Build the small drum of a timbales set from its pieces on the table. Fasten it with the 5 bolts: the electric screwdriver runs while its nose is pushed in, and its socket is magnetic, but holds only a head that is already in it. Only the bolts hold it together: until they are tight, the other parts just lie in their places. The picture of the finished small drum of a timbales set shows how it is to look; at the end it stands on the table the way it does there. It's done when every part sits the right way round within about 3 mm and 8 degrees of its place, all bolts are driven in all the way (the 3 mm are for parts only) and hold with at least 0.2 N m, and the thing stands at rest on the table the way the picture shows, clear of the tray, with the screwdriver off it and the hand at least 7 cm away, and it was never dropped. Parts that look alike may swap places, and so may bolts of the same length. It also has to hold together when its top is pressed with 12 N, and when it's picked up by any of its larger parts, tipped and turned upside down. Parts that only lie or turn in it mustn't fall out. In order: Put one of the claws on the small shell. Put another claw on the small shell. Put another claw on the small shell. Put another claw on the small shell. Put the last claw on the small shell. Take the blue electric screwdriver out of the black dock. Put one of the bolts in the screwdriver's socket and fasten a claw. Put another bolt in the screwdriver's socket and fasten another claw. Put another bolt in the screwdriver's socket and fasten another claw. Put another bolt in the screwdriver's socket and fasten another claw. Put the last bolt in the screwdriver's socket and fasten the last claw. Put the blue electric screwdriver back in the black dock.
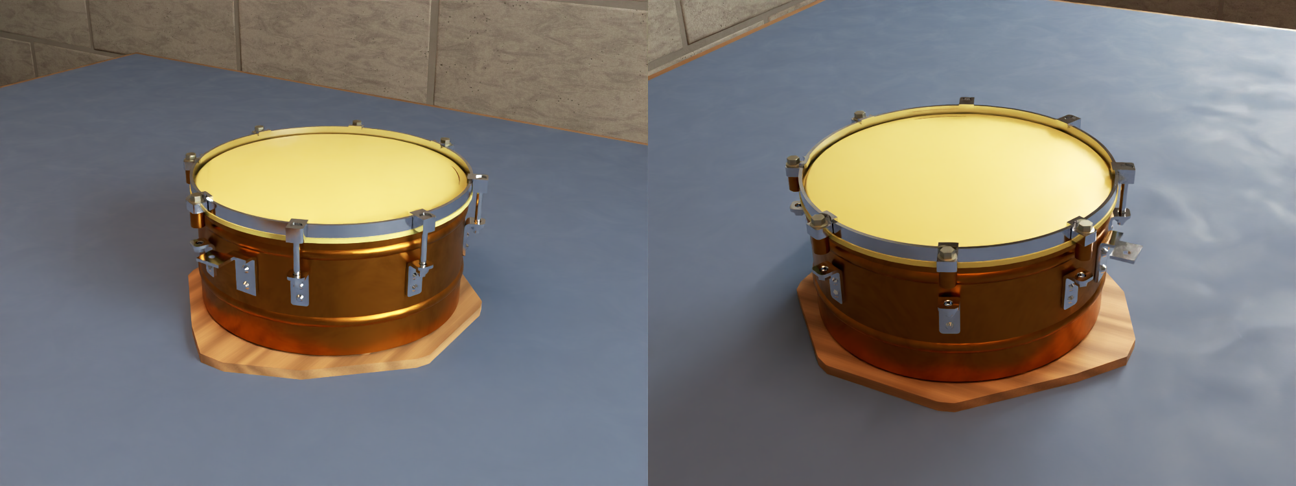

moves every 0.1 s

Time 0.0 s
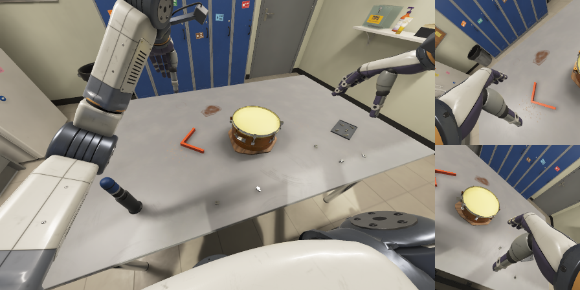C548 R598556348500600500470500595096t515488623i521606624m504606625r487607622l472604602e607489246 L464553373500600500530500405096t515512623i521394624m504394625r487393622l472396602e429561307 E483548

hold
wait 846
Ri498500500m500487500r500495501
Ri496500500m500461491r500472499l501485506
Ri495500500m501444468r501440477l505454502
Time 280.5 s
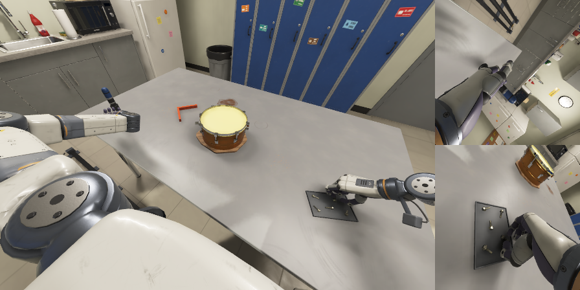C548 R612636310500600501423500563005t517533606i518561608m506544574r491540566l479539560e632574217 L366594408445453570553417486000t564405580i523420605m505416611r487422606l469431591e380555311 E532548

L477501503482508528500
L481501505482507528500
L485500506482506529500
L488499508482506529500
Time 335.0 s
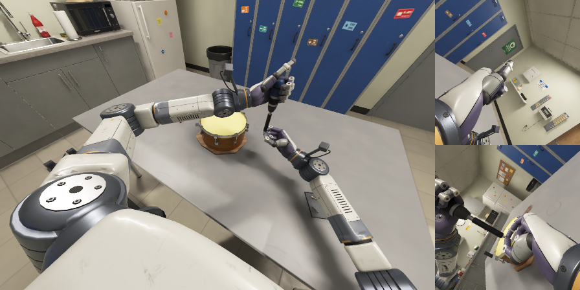C548 R545600362404486522523498597000t518541606i519554607m507545563r489543556l478542551e595615246 L557550352580485442444514419000t566405580i521459575m505460574r489463571l472459572e425574347 E532548

L498499498500510500500m500499495
L497498498500510500500
L497499497500509500500
L497499497501509500500i501501496
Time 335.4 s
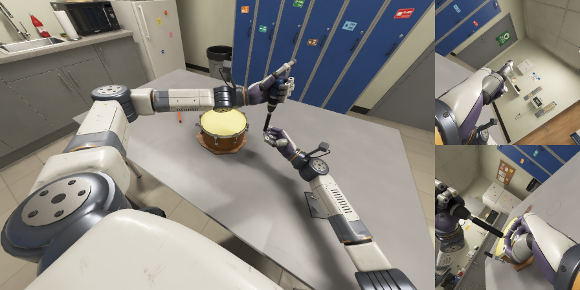C548 R544600362404486522523498597000t518541606i519554607m507545563r489543556l478542551e595615246 L555550351571484432433515427000t566405580i521459575m505460573r489463571l472459572e425560349 E532548

L498498497501510500500
L498498498500509500500m500499495
L499499499500505500500r500499495
Ll500500498
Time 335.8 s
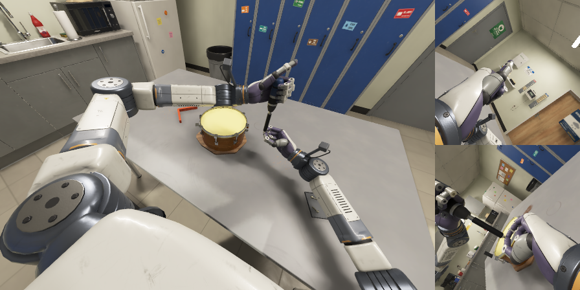C548 R544600362404486522523498597000t518541606i519554607m507545563r489543556l478542551e595615246 L554550350564484425426515434000t566405580i522459574m505460573r489463570l472459572e427555350 E532548

L500500499
hold
L500500499
Li500500496
hold
hold
Lm500499495
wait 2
Rt501510495i503487490
Rt500504498i501495497
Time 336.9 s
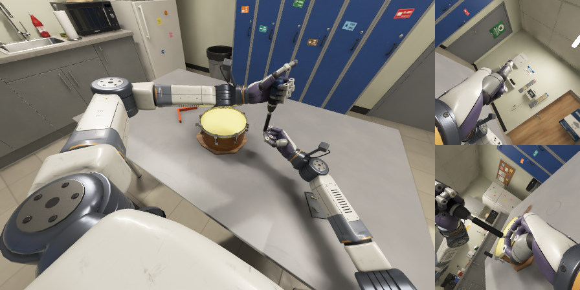C548 R544600362404486522523498597000t518541606i519554608m507545563r489543556l478542551e595615246 L554550350564485425426515434000t566405580i522459574m505460573r489463570l472459571e427555350 E532548

Rt500499500i500501500
Rt500497500i500503500
Rt500495501i499505500 Ll500500498
Rt500488502i499510500m500499504r500500503l500500502
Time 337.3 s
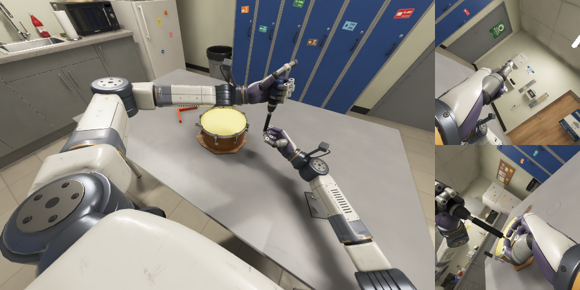C548 R544600362404486522523498597000t518537606i518558608m507545563r489543556l478542551e595615246 L554550350564484425426515434000t566405580i522459574m505460573r489463570l472459571e427555350 E532548

Rt500488502i499508500m500500506r500498506l501498505
Rt499493501m500500506r501496505l501497505
Rt500499499m499500505r500498505l501498504
Rt500501499m499499504r500501503l500500503
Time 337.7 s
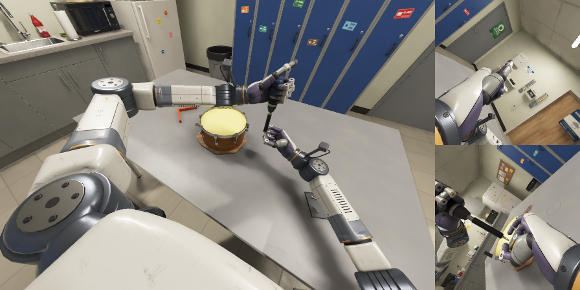C548 R544600362404486522523498597012t518528607i518565608m506545571r490540563l479539557e595615246 L554550350564484425426515434000t566405580i522459574m505460573r489463570l472459571e427555350 E532548

Rt500501499m500499504r500501503l500500502
Rm500500502r500500502l500500502
Rm500500501
Rr500499501
hold
hold
Rm500500501
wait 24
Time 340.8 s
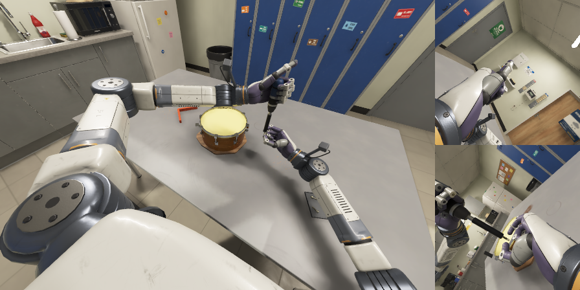C548 R544600362404486522523498597011t518529606i518565608m506544574r490540566l479539559e595615246 L554550350564484425426515434000t566405580i522459574m505460573r489463570l472459571e427555350 E532548

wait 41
Lm500499495
hold
hold
hold
hold
hold
hold
hold
hold
hold
hold
hold
hold
hold
hold
hold
hold
hold
hold
hold
hold
hold
hold
hold
hold
hold
hold
hold
hold
hold
hold
hold
hold
hold
hold
hold
hold
hold
hold
hold
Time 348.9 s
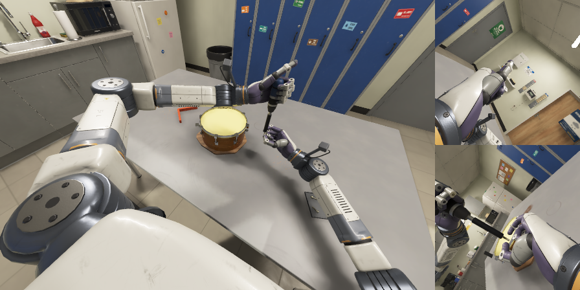C548 R544600362404486522523498597011t518529606i518565608m506544574r490540566l479539559e595615246 L554550350564484425426515434000t566405580i522459574m505460573r489463570l472459571e427555350 E532548

hold
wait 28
R503501499
R508501498
R513502496 L499498502
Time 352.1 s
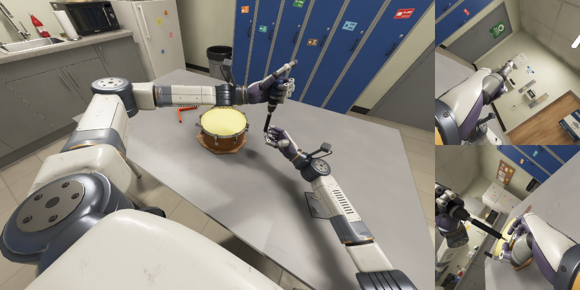C548 R547601361404486522523498597011t518529606i518565608m506544574r490540566l479539559e595615246 L554550350564484425426515434000t566405580i522459574m505460573r489463570l472459571e427555350 E532548

R517501495 L499494506501498501500
R520501495t500502499i500499499 L496494515501495501500
R520500496t500508497i501493497m500500498r500500498l500500499 L492498526502491501500
R521503493500497496500t501514494i502487494m500500497r500500497l500500497 L489504537502488501500
